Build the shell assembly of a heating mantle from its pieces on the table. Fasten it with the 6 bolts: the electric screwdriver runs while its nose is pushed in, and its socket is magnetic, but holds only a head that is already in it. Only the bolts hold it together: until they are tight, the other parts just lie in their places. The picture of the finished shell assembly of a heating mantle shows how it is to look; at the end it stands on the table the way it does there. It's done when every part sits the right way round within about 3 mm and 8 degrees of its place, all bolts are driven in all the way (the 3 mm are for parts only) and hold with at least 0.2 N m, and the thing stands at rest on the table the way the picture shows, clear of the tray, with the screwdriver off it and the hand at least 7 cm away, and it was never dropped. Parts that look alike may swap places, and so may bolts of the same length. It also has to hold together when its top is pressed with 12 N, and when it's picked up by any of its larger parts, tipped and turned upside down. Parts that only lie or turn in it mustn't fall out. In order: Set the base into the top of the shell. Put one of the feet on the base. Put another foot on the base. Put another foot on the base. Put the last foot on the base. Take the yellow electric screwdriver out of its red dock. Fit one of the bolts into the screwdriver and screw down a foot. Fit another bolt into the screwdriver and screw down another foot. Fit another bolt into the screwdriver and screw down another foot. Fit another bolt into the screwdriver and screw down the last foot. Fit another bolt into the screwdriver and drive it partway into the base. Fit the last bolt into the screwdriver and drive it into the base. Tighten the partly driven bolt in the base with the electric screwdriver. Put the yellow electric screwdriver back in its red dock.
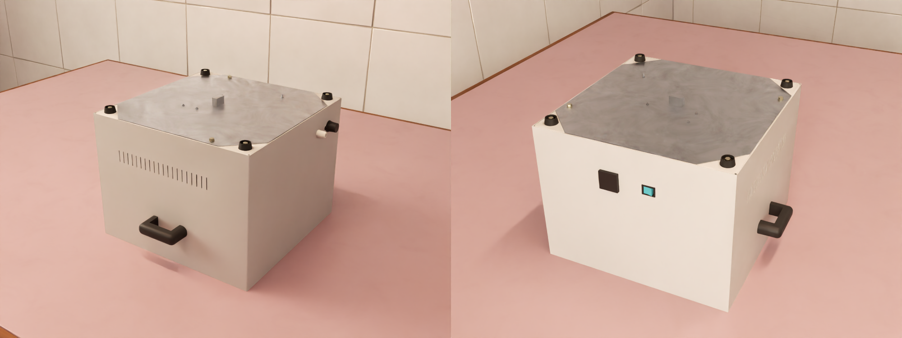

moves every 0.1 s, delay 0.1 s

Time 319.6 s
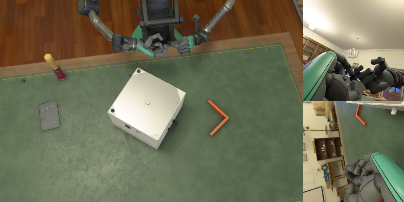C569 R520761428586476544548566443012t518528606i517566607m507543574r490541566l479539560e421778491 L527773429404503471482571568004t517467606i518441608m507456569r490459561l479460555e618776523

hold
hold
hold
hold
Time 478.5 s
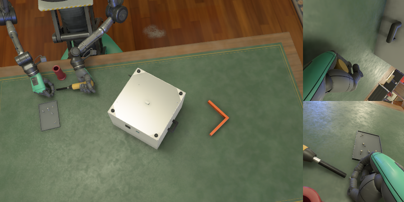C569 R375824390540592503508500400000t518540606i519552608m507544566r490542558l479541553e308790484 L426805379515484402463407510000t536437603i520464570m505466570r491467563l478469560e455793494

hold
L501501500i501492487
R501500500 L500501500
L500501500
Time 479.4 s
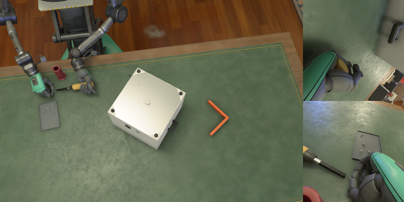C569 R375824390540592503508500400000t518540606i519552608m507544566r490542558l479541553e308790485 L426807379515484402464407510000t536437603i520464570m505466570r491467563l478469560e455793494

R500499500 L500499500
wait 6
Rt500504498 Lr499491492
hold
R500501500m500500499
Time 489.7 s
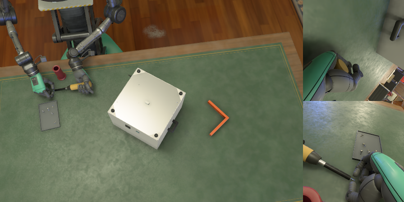C569 R375824390540592503508500400001t518535605i519558607m506544572r490541564l479540558e308790485 L424806379515483402464407510000t536437603i520464570m505466570r491467563l478469560e453793494

R496490500t501505498m500500497r500500497l501501498 L503494500l500490488
R496487500t499497502i499504502m500500502r500500502l500500502 L503492500
R496487500t499496503m500500502r500501503 L504491500m500490491
R496489500 L503492500
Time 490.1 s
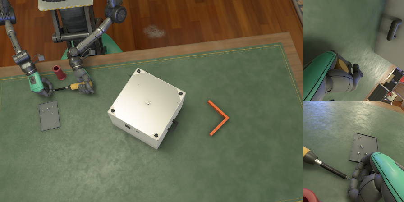C569 R374820390540592503508500400000t518537604i519557606m506543571r490541563l479540557e307790484 L425804379515483402463408510000t536437603i520464570m505466570r491467563l478468560e454793494

R497494500t500498501m500500502r500500502l500500502 L502495500i501492487
Rm500500502
Rm500500502
Rr500499501l500499501 L499499500501500501500
hold
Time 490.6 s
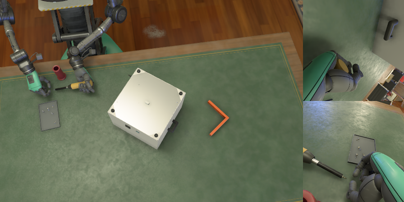C569 R373818390540592503508500400002t517534606i518560608m506543574r490541565l478540559e306789484 L426803379515483403463408510000t536437603i520464570m506466570r491467563l478468560e454793494

hold
hold
hold
hold
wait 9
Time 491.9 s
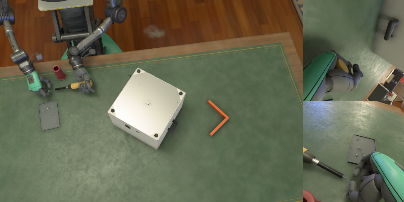C569 R373818390540592503508500400003t518534606i518560608m506543574r490540566l478539560e306789484 L425803379515484402463407510000t536437603i520464570m506466570r491467563l478468560e454793494

hold
hold
hold
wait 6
Ll499491487
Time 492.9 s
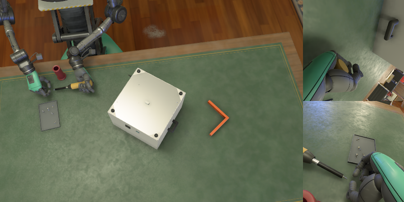C569 R373818390540592503508500400003t518534606i518560608m506543574r490540566l478539560e306789484 L425803379515484402463407510000t536437603i520464570m506466570r491467563l478468560e454793494

hold
hold
hold
Lr499491492l500490488
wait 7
Lr500491492
hold
hold
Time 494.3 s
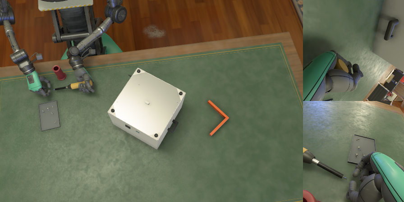C569 R373818390540592503508500400003t518534606i518560608m506543574r490540566l478539560e306789484 L425803379515484402463407510000t536437603i520464570m506466570r491467563l478469560e454793494

hold
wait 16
R500497500 L501497501
R501491501 L501491501
R504481501499498498500 L505482501499502498500e510498499
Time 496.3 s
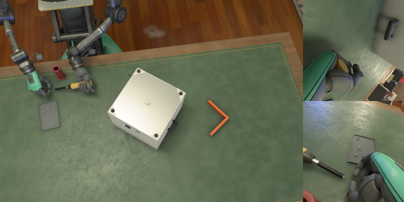C569 R373818390540592503508500400003t518534606i518560608m506543574r490540566l478539560e306789484 L425802379515484402463407510000t536437603i520464570m506466570r491467563l478469560e454793494

R513468500498493494500 L513471502496507492500
R521459499497489491500 L522464504493511486500
R524455499497487490500 L527461505491513484500
R524454499497487490500 L528460506491513484500e552482510
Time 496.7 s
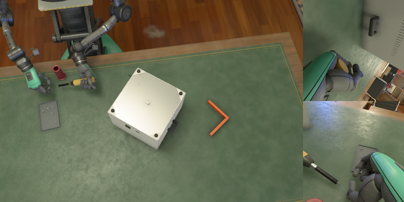C569 R379803390548588505519496402003t518534606i518560608m506543574r490540566l478539560e306788477 L431790380501476403452415521000t536437603i520464570m506466570r491467563l478469560e469790497

R524454501496487491500 L527459506491513483500r499491492
R525455502496487492500 L526459505491513483500
R528457502496487494500 L526459504491513484500
R533460501496487495500 L527458504491513484500
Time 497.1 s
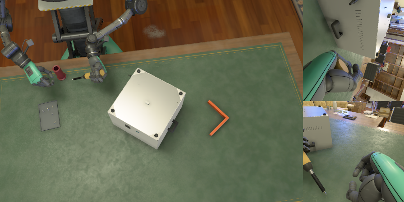C569 R388787391556582510534489407003t518534606i518560608m506543574r490540566l478539560e308787470 L440775383478467408440430539000t536437603i520464570m506466570r491467563l478469560e485782500

R538466500496487496500 L527458503491513483500l500490489e546455510
R543473500497488497500 L527458503491513483500
R547482502496488498500 L527457503491513483500
R549489503496489500500 L527457504491513483500
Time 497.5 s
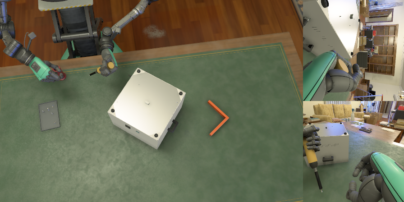C569 R407771391558580517551481416003t518534606i518560608m506543574r490540566l478539560e319784454 L452755385450465421435455561000t536437603i520464570m506466570r491467563l478468560e507759507

R551494503495490501500 L527457504491513483500
R553495502495491502500e527487475 L527458504491513484500e518453515
R551493502495492502500e518478469 L524459503491513484500r500491492
R547491501496493503500e513472467 L520461502492513485500
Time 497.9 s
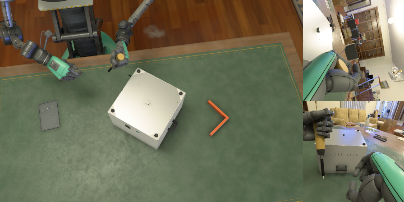C569 R425769393554582520563478425003t518534606i518560608m506543574r490540566l478539560e329780446 L461740387431469434439476575000t536437603i520464570m506466570r490467563l478468560e514743512

R536491501496495502500e510474473 L518468501494509488500
R526493501497497502500e508479481 L519478501496505491500l499491488
R520493501498498502500e507482485 L515481502496505492500e469559490
R520493501498498502500e508482486 L511480502496505492500
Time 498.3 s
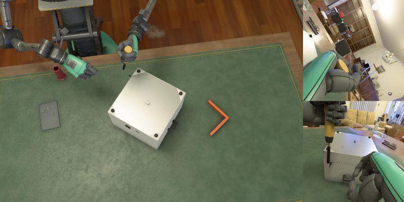C569 R442765394548585520570477433003t518534606i518560608m506543574r490540566l478539560e335767433 L470726388417478448448495585000t536437603i520464570m506466570r491467563l478468560e505762513

R522493501497498502500e510480485 L511480501495506492500
R528490501496498502500e517478486 L515479502495507491500
R530489502496498503500 L516483503495507491500
R524490503497498503500 L510494503497505494500
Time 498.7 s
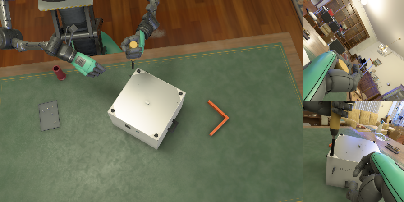C569 R451763394545587519573476436003t518534606i518560608m506543574r490540566l478539560e339761429 L474720389412485456455505589000t536437603i520464570m506466570r491467563l478469560e502766508

R514494502498499502500 L502505501499502497500
R505496501
L498501500l500490488
hold
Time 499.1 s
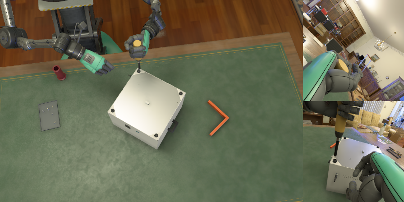C569 R458760395542589517575477438003t518534606i518560608m506543574r490540566l478539560e346757427 L477720390409488460459510591000t536437603i520464570m506466570r491467563l478469560e501768506

L500499501
hold
hold
hold
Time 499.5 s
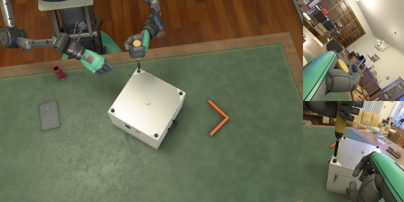C569 R458760395542589517575477438003t518534606i518560608m506543574r490540566l478539560e346757427 L477720390409488460459510591000t536437603i520464570m506466570r491467563l478468560e501768506

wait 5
L499499500500500499500
hold
L500499501
L500499501
hold
hold
hold
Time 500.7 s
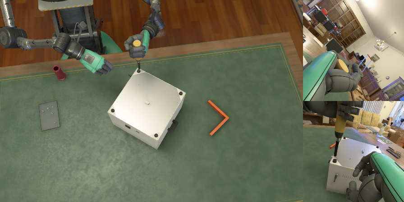C569 R458760395542589517575477438003t518534606i518560608m506543574r490540566l478539560e346757427 L477720390409489460459510591000t536437603i520464570m506466570r491467563l478468560e501768506

hold
hold
hold
Lr499491493
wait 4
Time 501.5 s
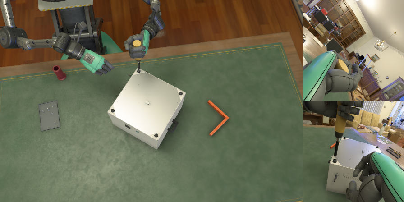C569 R458760395542589517575477438003t518534606i518560608m506543574r490540566l478539560e346757427 L477720390409489460459510590000t536437603i520464570m506466570r490467563l478468560e501768506

Li502492486
Lr500491492
hold
Ll499491488
hold
hold
Lm499490490
hold
Li501492487
hold
hold
Lm500490491l500490488
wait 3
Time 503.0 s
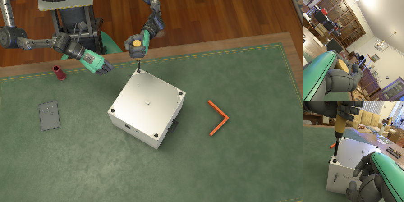C569 R458760395542589517575477438003t518534606i518560608m506543574r490540566l478539560e346757427 L477720390409489460459510590000t536437603i520464570m505466569r491467563l478469560e501768506

hold
hold
hold
hold
hold
hold
Lm500490491
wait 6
L499499500
L498500500
L497501500
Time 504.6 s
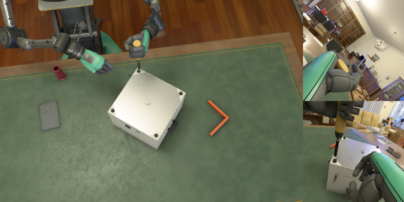C569 R458760395542589517575477438003t518534606i518560608m506543574r490540566l478539560e346757427 L476720390409489460459510590000t536437603i520464570m505466569r491467563l478469560e501768506

L497503500
L498504500
L499503500
L500502501
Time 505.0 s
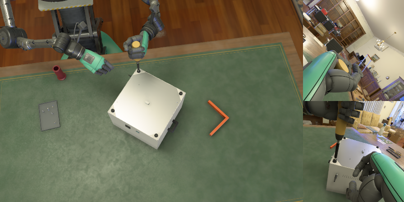C569 R458760395542589517575477438003t518534606i518560608m506543574r490540566l478539560e346757427 L476721390409488460459510590000t536437603i520464570m505466569r491467563l478469560e500769506

L499501501
L499501501i501492487
hold
L500501500
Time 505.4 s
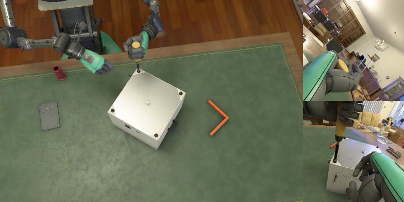C569 R458760395542589517575477438003t518534606i518560608m506543574r490540566l478539560e346757427 L475722390409489460459510590000t536437603i520464570m505466569r491467563l478469560e499770506

hold
L500500500
L500500500
L499501500
L499502500
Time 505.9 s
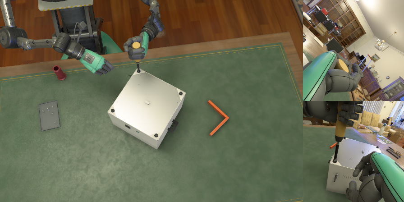C569 R458760395542589517575477438003t518534606i518560608m506543574r490540566l478539560e346757427 L476723390409489460459510590000t536437603i520464570m505466569r491467563l478469560e499770506

hold
L500501500
L500501500
L500501500
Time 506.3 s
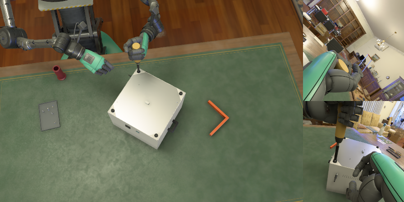C569 R458760395542589517575477438003t518534606i518560608m506543574r490540566l478539560e346757427 L476724389409489460459510590000t536437603i520464570m505466569r491467563l478469560e499770506

L500501500
hold
L499501500
L499502500
L500499500
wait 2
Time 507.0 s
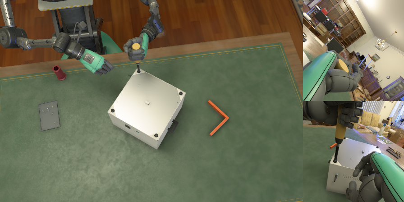C569 R458760395542589517575476438003t518534606i518560608m506543574r490540566l478539560e346757427 L475724389409489460459510591000t536437603i520464570m506466569r491467563l478468560e499770506

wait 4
Ll499491489
hold
hold
hold
L499499500
L499498501
hold
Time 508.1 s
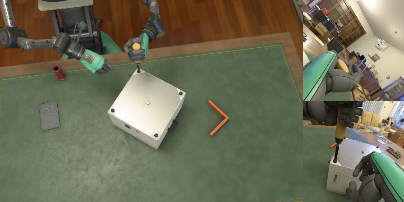C569 R458760395542589517575477438003t518534606i518560608m506543574r490540566l478539560e346757427 L476724389409489460459510590000t536437603i520464570m505466569r491467563l478469560e499770506

L499498501
Ll500490488
L499499501
L499500501
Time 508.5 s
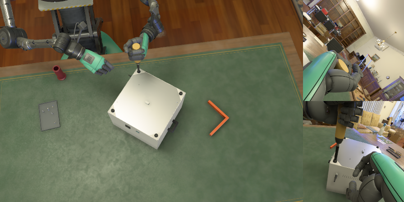C569 R458760395542589517575477438003t518534606i518560608m506543574r490540566l478539560e346757427 L475724389409489460459510590000t536437603i520464570m505466569r491467563l478469560e498771506

L499501501
L499502501
L500502500
L500499500500500500500
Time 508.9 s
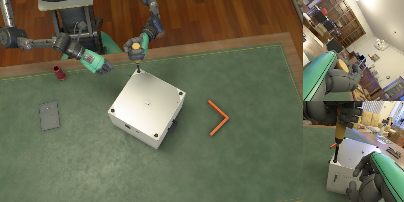C569 R458760395542589517575476438003t518534606i518560608m506543574r490540566l478539560e346757427 L475724390409489460459511590000t536437603i520464570m505466569r491467563l478468560e498771506

hold
hold
hold
hold
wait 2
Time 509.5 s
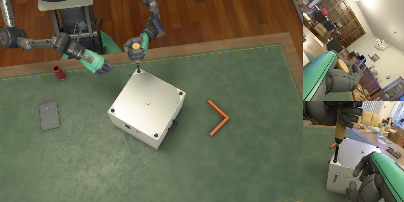C569 R458760395542589517575477438003t518534606i518560608m506543574r490540566l478539560e346757427 L475724390409489460459511590000t536437603i519464570m505466569r491467563l478468560e498771506

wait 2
Li500492487
hold
L499498500
hold
L498498501500500500500r500491493
hold
L499499501i501492487m500489491
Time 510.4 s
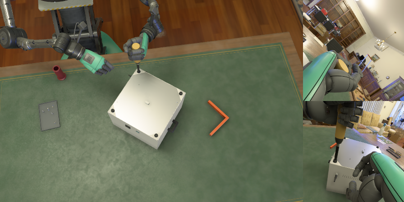C569 R458760395542589517575477438003t518534606i518560608m506543574r490540566l478539560e346757427 L475724390409489460459511590000t536437603i519464570m505466570r491467563l478468560e498771506

L499500501
L499501501
L499502501
Lr500491492l499491488
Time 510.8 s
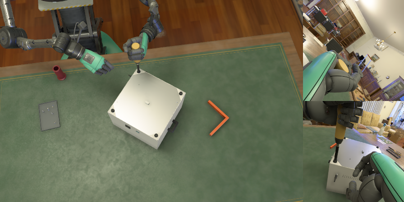C569 R458760395542589517575476438003t518534606i518560608m506543574r490540566l478539560e346757427 L475724390409489460459511590000t536437603i519464570m506465570r491467563l478468560e498771506

L500499500
hold
Li502492487
Lm500490491
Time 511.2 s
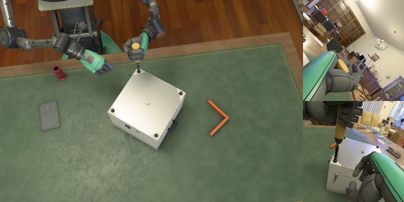C569 R458760395542589517575477438003t518534606i518560608m506543574r490540566l478539560e346757427 L475724390409489460459511590000t536437603i520464570m506465570r491467563l478469560e498771506

hold
hold
L499499500
hold
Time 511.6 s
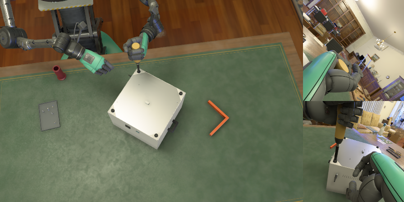C569 R458760395542589517575477438003t518534606i518560608m506543574r490540566l478539560e346757427 L475724390409489460459511590000t536437603i520464570m506466570r491467563l478469560e498771506

Ll500490488
hold
L499498501
L499497501
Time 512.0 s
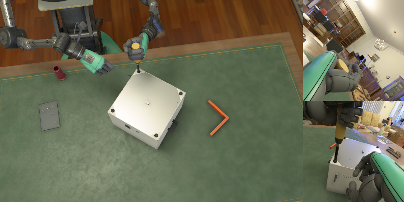C569 R458760395542589517575477438003t518534606i518560608m506543574r490540566l478539560e346757427 L475724390409489460459511590000t536437603i520464570m506466570r491467563l478468560e498771506

L499497501
hold
L499499501i501492486
hold
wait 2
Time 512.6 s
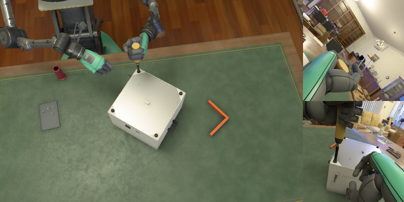C569 R458760395542589517575477438003t518534606i518560608m506543574r490540566l478539560e346757427 L475724390409489460459511590000t536437603i520464570m506466570r491467563l478468560e498771506

Lm499490491
hold
Lr499491492
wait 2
L499499501
L499500501
L498501500
L498502500m500490491
L498503500
